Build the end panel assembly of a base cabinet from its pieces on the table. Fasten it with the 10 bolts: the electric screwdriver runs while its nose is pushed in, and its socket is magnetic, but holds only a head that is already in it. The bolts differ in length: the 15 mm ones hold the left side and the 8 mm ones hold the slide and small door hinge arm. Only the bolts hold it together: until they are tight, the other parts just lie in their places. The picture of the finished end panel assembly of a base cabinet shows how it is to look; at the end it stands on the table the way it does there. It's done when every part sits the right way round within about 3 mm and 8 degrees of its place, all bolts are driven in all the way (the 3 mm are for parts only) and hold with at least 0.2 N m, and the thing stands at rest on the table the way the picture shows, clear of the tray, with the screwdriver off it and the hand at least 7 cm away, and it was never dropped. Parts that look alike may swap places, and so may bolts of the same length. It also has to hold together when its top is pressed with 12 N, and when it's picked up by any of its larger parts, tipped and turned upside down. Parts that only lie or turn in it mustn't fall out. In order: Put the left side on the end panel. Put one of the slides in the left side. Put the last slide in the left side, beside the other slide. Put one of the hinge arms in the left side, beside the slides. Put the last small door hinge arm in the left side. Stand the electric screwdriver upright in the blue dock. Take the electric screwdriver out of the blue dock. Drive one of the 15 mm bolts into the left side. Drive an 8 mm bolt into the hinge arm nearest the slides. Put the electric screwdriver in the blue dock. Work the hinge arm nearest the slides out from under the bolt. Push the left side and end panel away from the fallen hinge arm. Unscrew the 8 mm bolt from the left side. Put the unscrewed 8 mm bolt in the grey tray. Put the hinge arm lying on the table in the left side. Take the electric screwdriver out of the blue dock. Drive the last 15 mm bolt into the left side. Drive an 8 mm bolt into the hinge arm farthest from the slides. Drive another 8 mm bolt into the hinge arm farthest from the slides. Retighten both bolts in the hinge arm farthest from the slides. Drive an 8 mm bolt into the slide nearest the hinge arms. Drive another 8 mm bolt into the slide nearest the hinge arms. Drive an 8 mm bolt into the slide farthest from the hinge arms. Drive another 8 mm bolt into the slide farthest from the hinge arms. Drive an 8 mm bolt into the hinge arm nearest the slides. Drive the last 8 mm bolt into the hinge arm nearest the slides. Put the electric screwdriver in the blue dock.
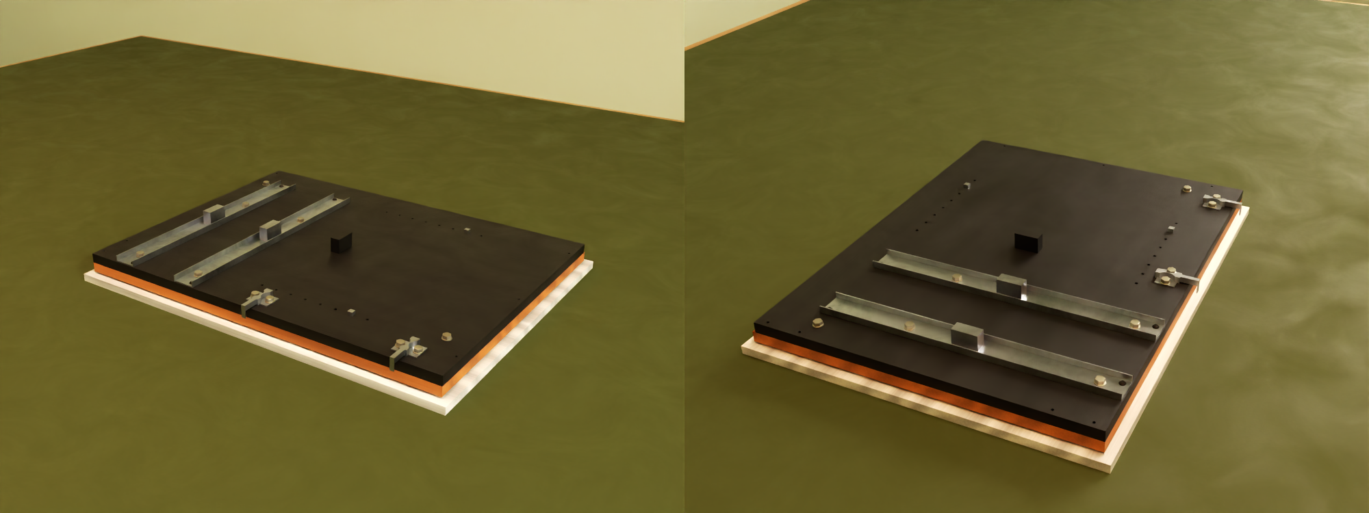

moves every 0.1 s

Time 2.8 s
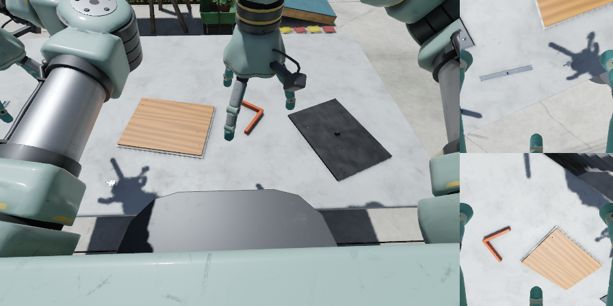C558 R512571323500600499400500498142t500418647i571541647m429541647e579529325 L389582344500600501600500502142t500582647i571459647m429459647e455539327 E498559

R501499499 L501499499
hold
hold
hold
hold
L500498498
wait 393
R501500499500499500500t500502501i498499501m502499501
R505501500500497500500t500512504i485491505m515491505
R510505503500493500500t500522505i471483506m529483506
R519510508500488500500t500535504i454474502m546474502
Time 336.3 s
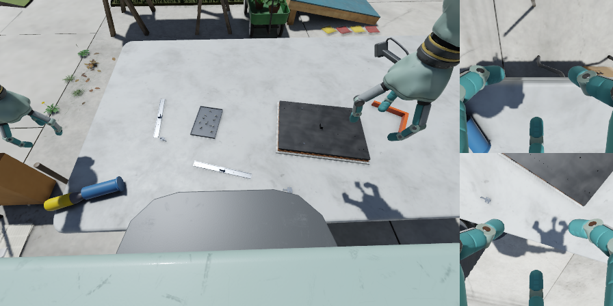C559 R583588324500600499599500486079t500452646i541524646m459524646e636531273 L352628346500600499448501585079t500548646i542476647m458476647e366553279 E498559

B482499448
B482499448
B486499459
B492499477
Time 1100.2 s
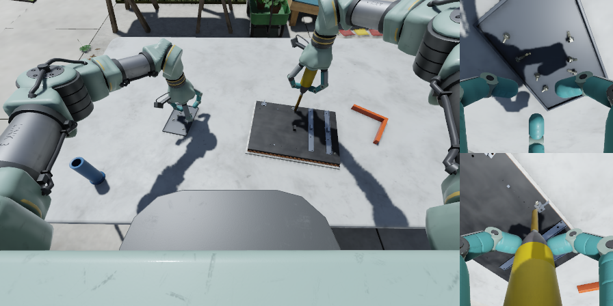C559 R564616387502600497599499512028t500475632i518510632m483510632e586542323 L461643384508600506404505528043t500530633i526485633m474485633e419566322 E500559

Rt501521485
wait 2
Rt501521486
Rt501521486
Rt501521486
R500499498t501521486
R500501498
Rt501521486
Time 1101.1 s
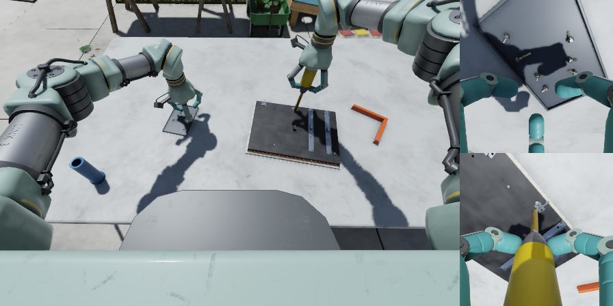C559 R561615388502600497599499512028t500475632i518510632m483510632e583541323 L458642384508600506404505528043t500530633i526485633m474485633e416565323 E500559

R499502498t501521486
Rt501521486
Rt501521486
Rt501521485
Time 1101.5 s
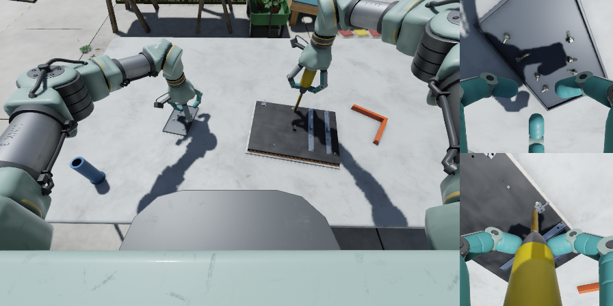C559 R560615388502600497599498512028t500475632i518510632m483510632e583541324 L458642384508600506404506529043t500530633i526485633m474485633e416565323 E500559

R500501498t501521485
hold
R500502498t501521486
Rt501521486
hold
Rt501521486
Rt501521486
Rt501521486
Rt501521486
Rt501521486
Rt501521486
Rt501521486
Rt501521486
Rt501521486
Rt501521486
Rt501521486
Rt501521486
Rt501521486
Rt501521486
Rt501521486
Rt501521486
Rt501521486
Rt501521486
Rt501521486
Rt501521486
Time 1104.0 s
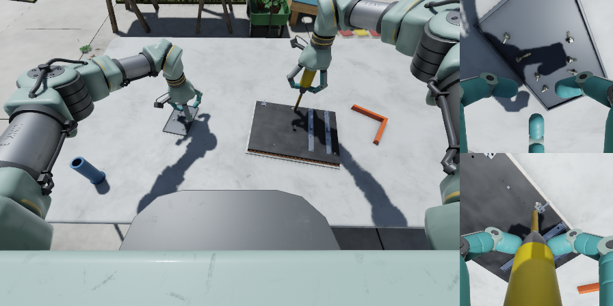C559 R560615388502600497599498512028t500475632i518510632m483510632e583541324 L458642384508600506404506528043t500530633i526485633m474485633e416565323 E500559

Rt501521486
Rt501521486
hold
R501502498
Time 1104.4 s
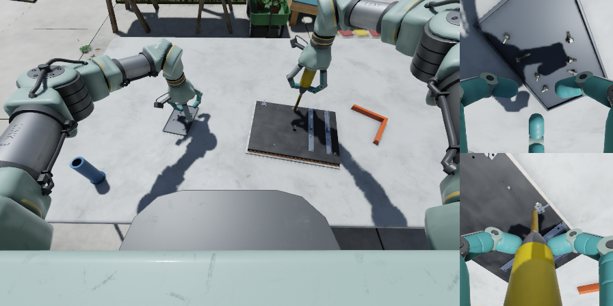C559 R560615388502600497599499512028t500475632i518510632m483510632e583541324 L458642384508600506404506528043t500530633i526485633m474485633e416565323 E500559

hold
hold
hold
hold
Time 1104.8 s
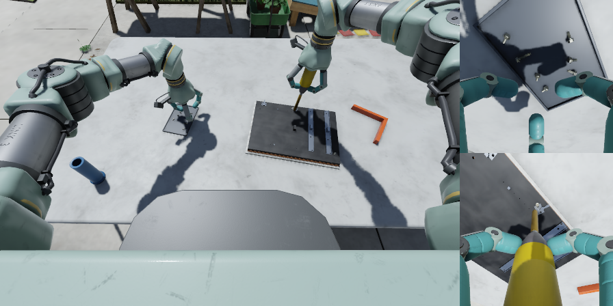C559 R560615388502600498599499512028t500475632i518510632m483510632e583541324 L458642384508600506404506528043t500530633i526485633m474485633e416565323 E500559

hold
hold
hold
hold
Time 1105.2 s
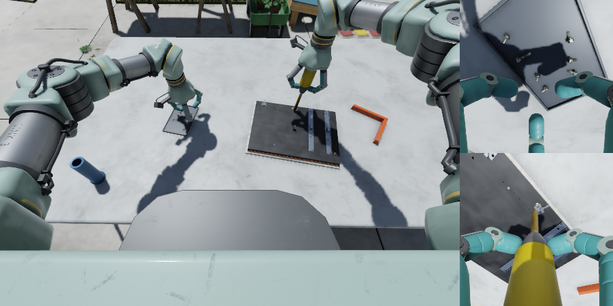C559 R560615388502600498599499512028t500475632i518510632m483510632e583541324 L458642384508600506404506528043t500530633i526485633m474485633e416565323 E500559

R501501497
R501499497
R502496497
R502493496
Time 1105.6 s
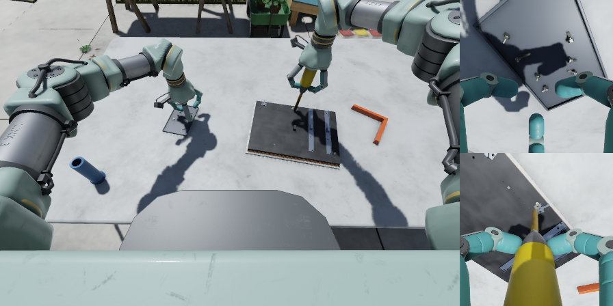C559 R561615388502600498599499512028t500475632i518510632m483510632e583541324 L458642384508600506404506528043t500530633i526485633m474485633e416565323 E500559

R503488495
R502483493
R502480493t501521485
R502480493t501521485
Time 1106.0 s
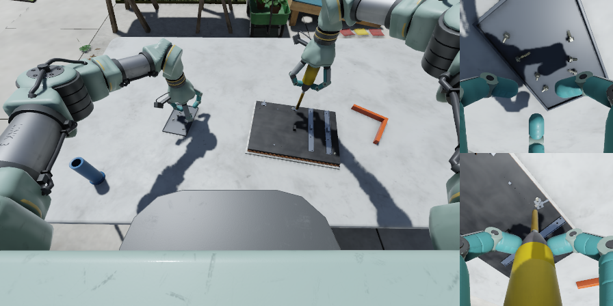C559 R564612386502600497599499512028t500475632i518510632m483510632e588539322 L461643384507600506404505528043t500530633i526485633m474485633e419566322 E500559

R502485494
hold
hold
hold
hold
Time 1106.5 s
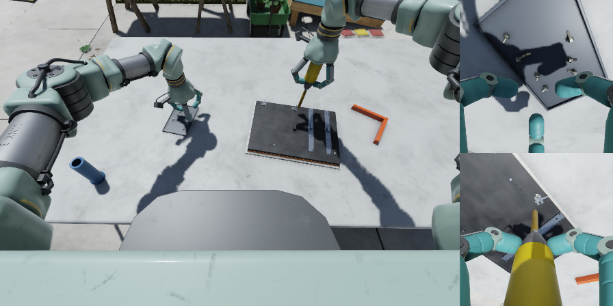C559 R562609386502600497599499512028t500475632i518510632m483510632e586536322 L458642384508600506404505528043t500530633i526485633m474485633e415565323 E500559

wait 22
Rm522488483
hold
hold
Rt501521485
Rt501521485
Rt501521485
Rt501521485i475483476
Rt501521485
Rt501521485
Rt501521485
Rt501521485
Rt501521485
Rt501521485
Rt501521485
Rt501521485
Rt501521485
Rt501521485
Rt501521485
Rt501521485
Rt501521485
Rt501521485
Rt501521485
Rt501521485m522487482
Rt501521485
Rt501521485
Rt501521485
Rt501521485
Rt501521485
Rt501521485i474482475
Rt501521485
Rt501521485
Rt501521485i475483476
Rt501521485
Rt501521485
Rt501521485i474482475
Rt501521485
Rt501521485
Ri475483476
hold
Rt501521485
Rt501521485i474482475
Rt501521485
Rt501521485
Ri475483476
hold
Rt501521485
Rt501521485i474482475
Rt501521485
Rt501521485
Ri475483476m522487483
hold
Rt501521485
Rt501521485i474482475
Rt501521485
Rt501521485
Rt501521485
Rt501521485
Rt501521485
Rt501521485i475483475
Rt501521485
Rt501521485
Rt501521485
Rt501521485
Rt501521485
Rt501521485
Rt501521485
Rt501521485
Rt501521485
Rt501521485
Rt501521485
Rt501521485
Rt501521485i475482475
Rt501521485
Rt501521485
Rt501521485
Rt501521485
Rt501521485
Rt501521485
Rt501521485
Rt501521485
Rt501521485
Rt501521485
Rt501521485
Rt501521485
Rt501521485
R499497501t501521485
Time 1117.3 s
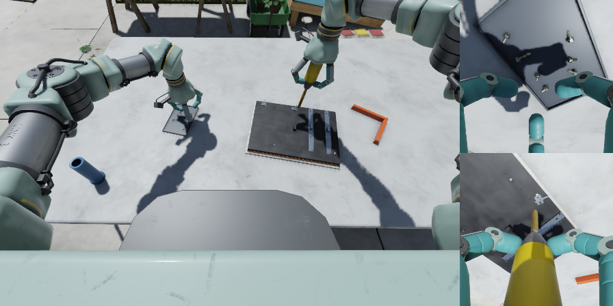C559 R562609386502600497599499512028t500475632i518510632m483510632e586536322 L458642384508600506404505528043t500530633i526485633m474485633e415565323 E500559

R497497504t501521485
R495497509t501521485
R494498512t501521485
R494498512t501521485
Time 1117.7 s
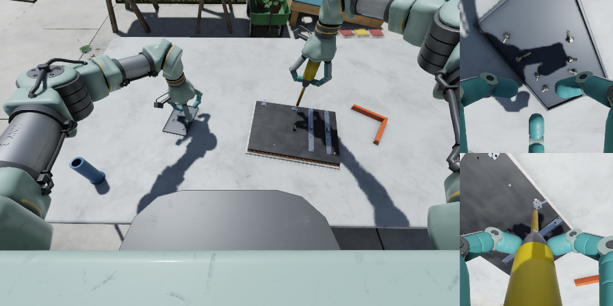C559 R561609389502600497599499512028t500475632i518510632m483510632e582537323 L458642384507600506404505528043t500530633i526485633m474485633e415565323 E500559

R494498510t501521485
Rt501521485
Rt501521485
Rt501521485
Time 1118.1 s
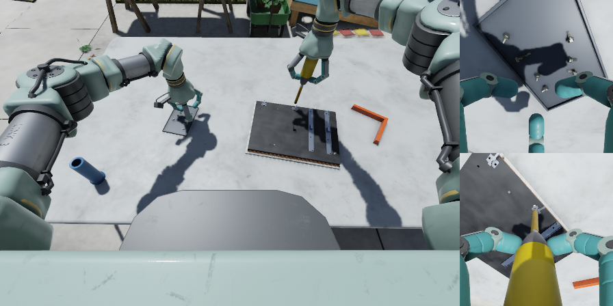C559 R563610391502600497599499512028t500475632i518510632m483510632e581540324 L461643384508600506404506528043t500530633i526485633m474485633e419566322 E500559

Rt501521485
Rt501521485
Rt501521485
Rt501521485
Rt501521485
Rt501521485
Rt501521485
Rt501521485
Rt501521485
Rt501521485
Rt501521485
Rt501521485
Rt501521485
Rt501521485
Rt501521485
Rt501521485
Rt501521485m522488482
Rt501521485
Rt501521485
Rt501521485
Rt501521485
Rt501521485
Rt501521485
Rt501521485
Rt501521485
Rt501521485
Rt501521485
R500499498t501521485
R499504498t501521485
R499509498t501521485
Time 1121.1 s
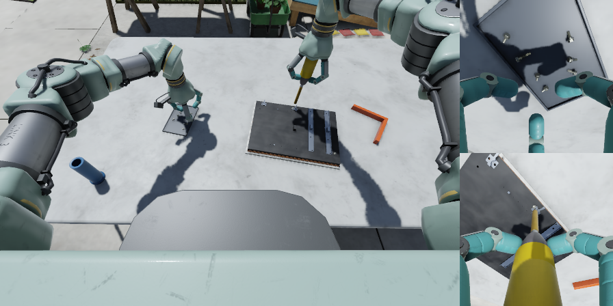C559 R559610392502600497599499512028t500475632i518510632m483511632e578539325 L458642384508600506404505528043t500530633i526485633m474485633e415565323 E500559

R499513498t501521485
R499513498t501521485
R499510498t501521485
R499507497t501521485
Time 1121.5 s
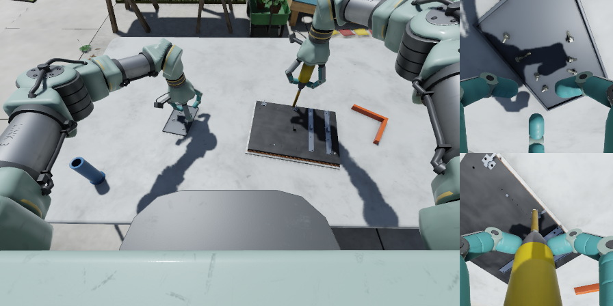C559 R562615391502600497599499512028t500475632i518510632m483511632e580543325 L461643384508600506404505528043t500530633i526485633m474485633e419566322 E500559

Rt501521485
Rt501521485
Rt501521485
Rt501521485
Rt501521485
Rt501521485
Rt501521485
Rt501521485
Rt501521485
R500498497t501521485
R500499497t501521485m522487482
R500500497500505500500t501521485
